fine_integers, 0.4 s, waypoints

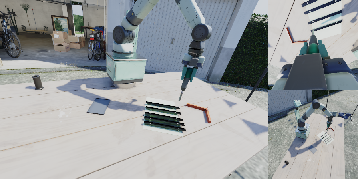R 445 175 228, 1 0 -100, -67 -74 -1, 34. Camera 861 -373 451, -77 43 -47, 43 90 11
44484,17473,22836,-29273,11267,-66,3399

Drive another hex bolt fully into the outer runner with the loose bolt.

39976,5119,21351,-29944,9442,-90,36
